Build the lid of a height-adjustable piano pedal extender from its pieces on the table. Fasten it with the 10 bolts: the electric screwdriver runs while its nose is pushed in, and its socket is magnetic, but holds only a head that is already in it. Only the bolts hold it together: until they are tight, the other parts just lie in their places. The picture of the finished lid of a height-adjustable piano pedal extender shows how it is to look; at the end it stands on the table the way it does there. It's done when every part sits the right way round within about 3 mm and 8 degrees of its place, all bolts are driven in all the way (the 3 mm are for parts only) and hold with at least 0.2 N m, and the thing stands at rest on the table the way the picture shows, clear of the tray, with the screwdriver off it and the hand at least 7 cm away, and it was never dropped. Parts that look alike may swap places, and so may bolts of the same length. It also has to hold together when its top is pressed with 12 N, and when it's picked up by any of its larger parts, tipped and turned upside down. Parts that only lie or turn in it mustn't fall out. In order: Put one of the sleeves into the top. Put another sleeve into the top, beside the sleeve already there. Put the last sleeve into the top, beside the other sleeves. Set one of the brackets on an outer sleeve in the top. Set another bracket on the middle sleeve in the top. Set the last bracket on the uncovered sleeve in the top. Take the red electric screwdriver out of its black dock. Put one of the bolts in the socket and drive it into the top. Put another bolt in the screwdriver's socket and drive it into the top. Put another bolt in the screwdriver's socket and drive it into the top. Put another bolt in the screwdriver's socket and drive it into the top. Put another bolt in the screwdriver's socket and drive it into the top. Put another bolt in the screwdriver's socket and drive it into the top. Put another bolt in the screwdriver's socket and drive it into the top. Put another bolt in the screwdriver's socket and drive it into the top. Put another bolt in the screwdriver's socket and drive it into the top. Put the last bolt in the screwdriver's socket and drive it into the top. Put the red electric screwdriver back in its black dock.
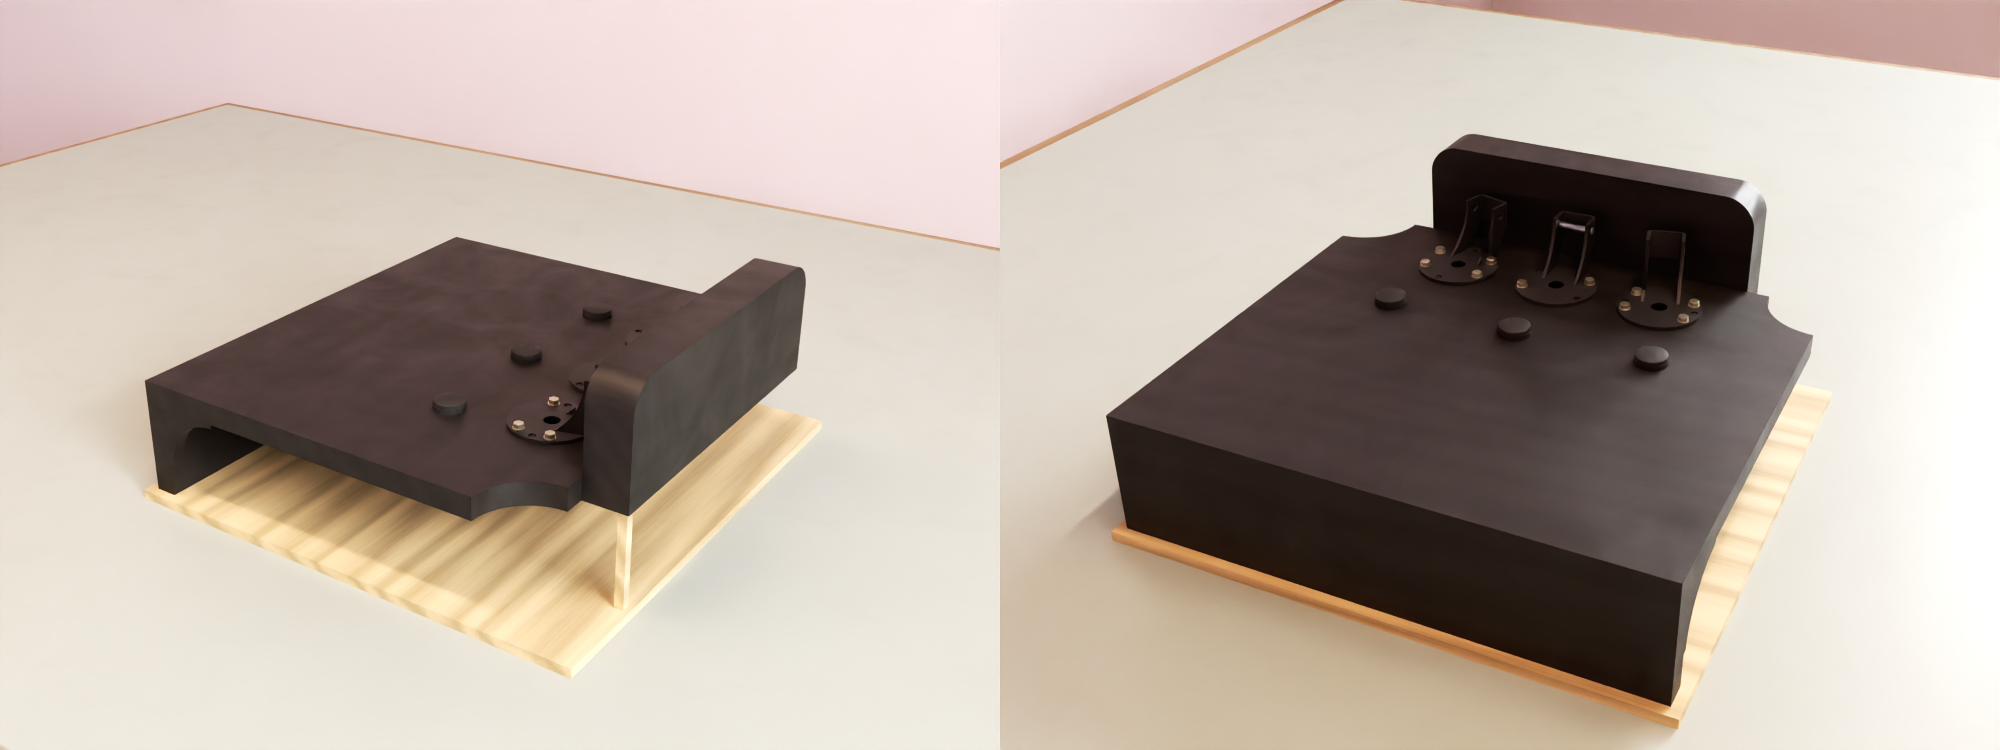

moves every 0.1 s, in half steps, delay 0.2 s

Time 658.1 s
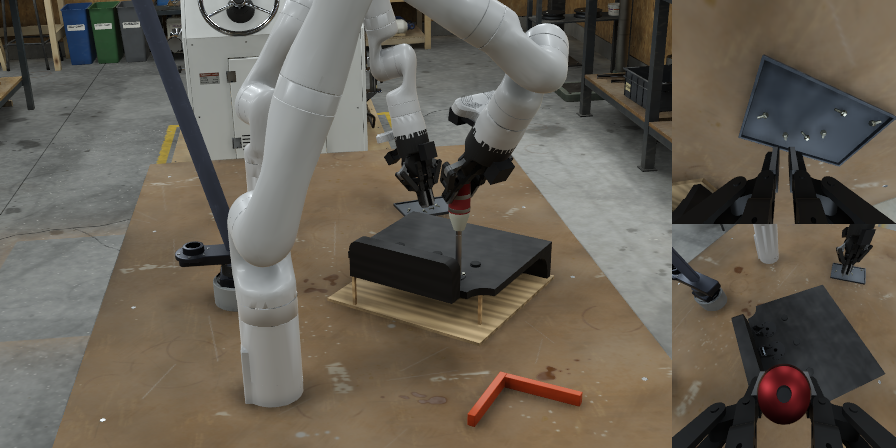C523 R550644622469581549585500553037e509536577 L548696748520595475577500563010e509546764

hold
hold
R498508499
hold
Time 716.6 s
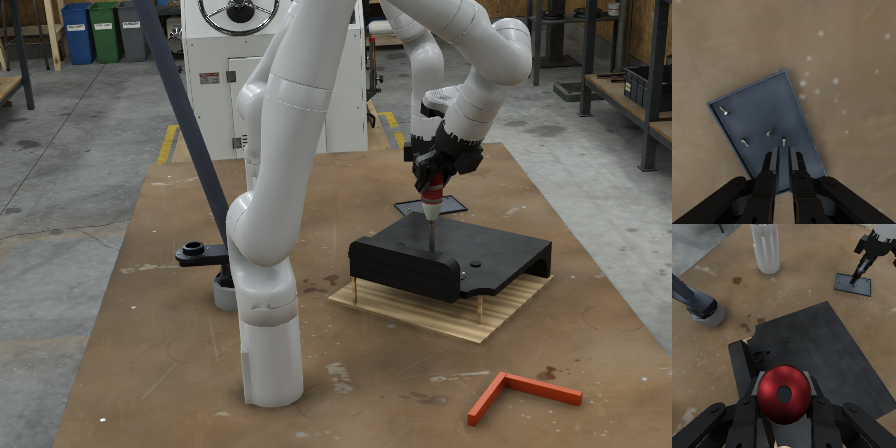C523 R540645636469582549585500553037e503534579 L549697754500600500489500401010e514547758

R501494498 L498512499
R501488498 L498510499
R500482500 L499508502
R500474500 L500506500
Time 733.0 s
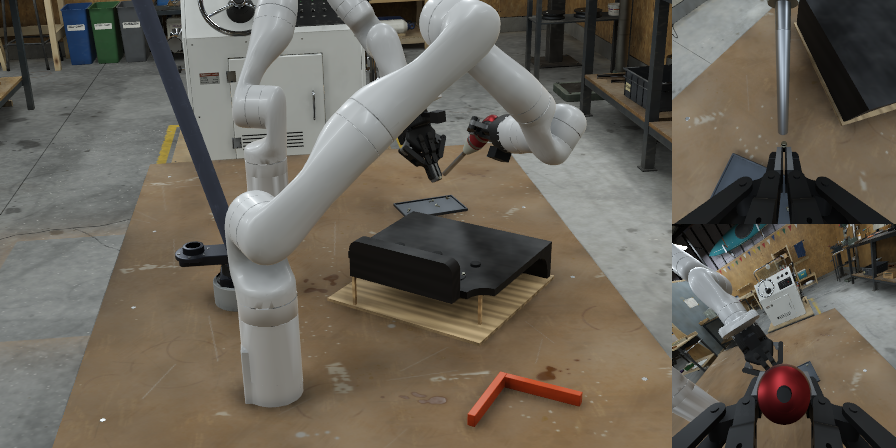C523 R573646709475527593590543512037e547570602 L552677737532584457420500440002e478555801

L506496494
L503494495
L504494498
L503496499
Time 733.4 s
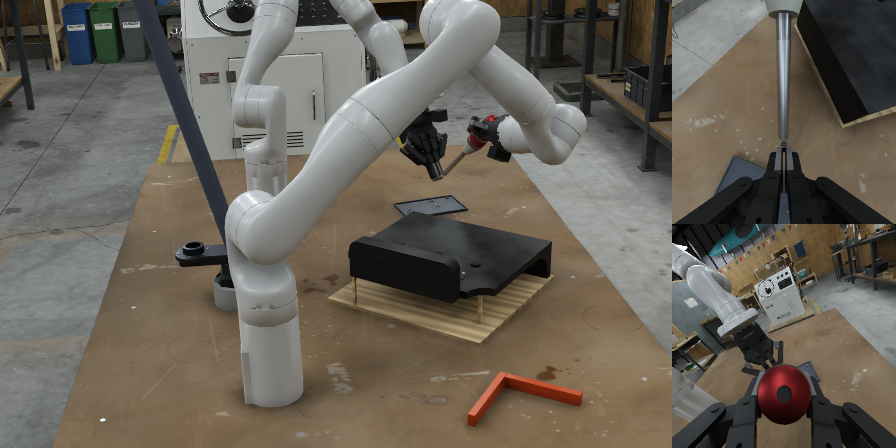C523 R573646709475527593590543512037e547570602 L553676736532584457420500440002e479555800

L504496498
L502496497
L500496496
hold
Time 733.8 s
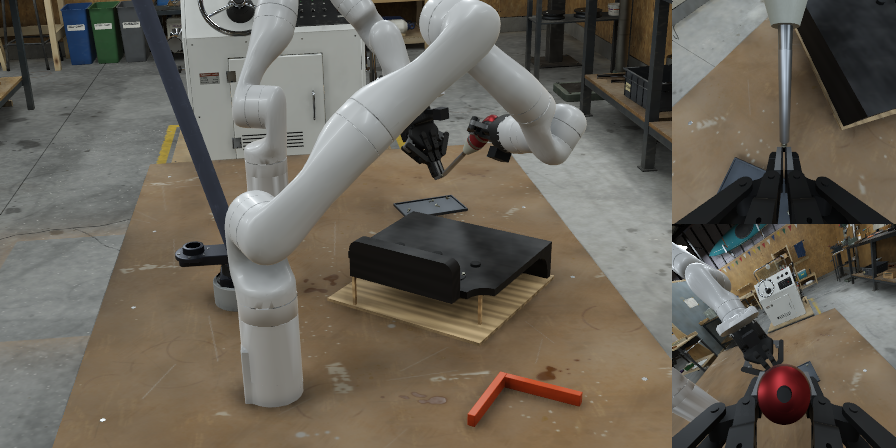C523 R574646709475527593590543512037e547570602 L553675736532584457420500440002e478554800

L498496499
hold
L497498501501498498500
L498500499503494495500
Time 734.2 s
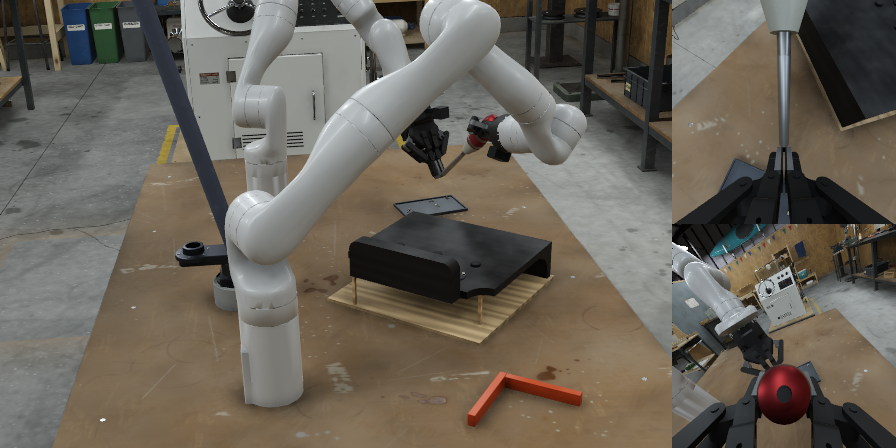C523 R573646709474526593589543513037e547570602 L553675735532584457420500440002e478554799

L501502498506494494500
hold
L504500500498504503500
L503498502493510508500
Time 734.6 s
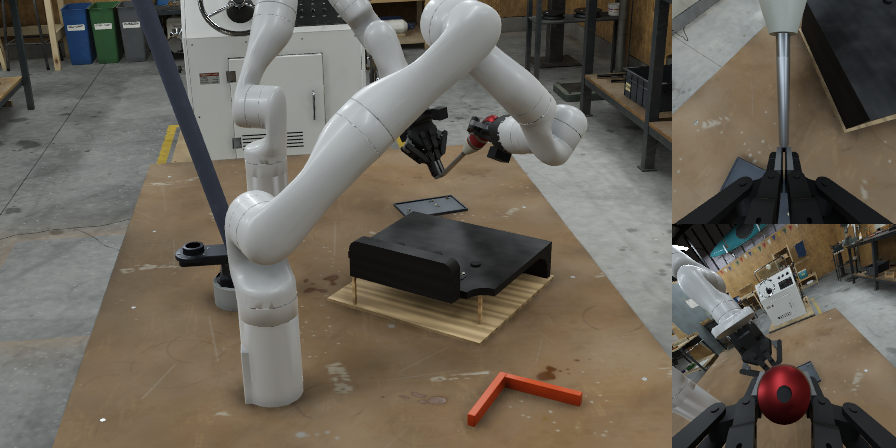C523 R574646709474526593589543513037e548571602 L553675735536584461422504437002e478551796

L502498501491512511500
L497498501493510508500
L498498499497502501500
L499500497502496497500
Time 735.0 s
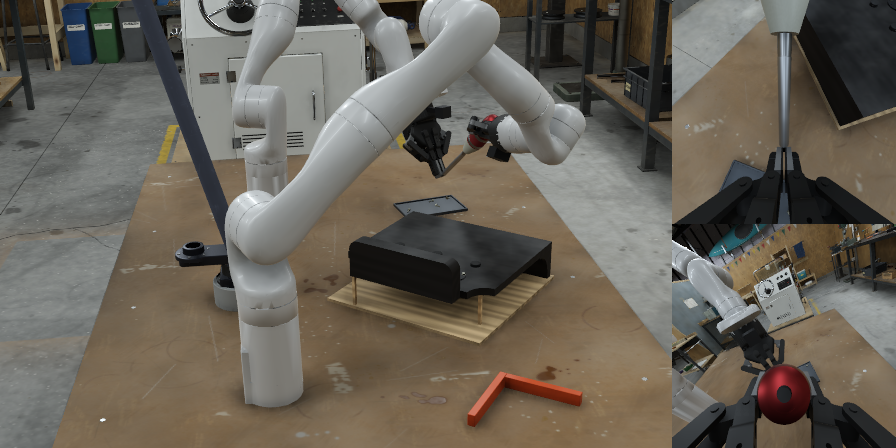C523 R573646709475526593590543512037e547570602 L554675735528585455418497443002e479555801

L499500497505494496500
L498498499503494495500
hold
hold
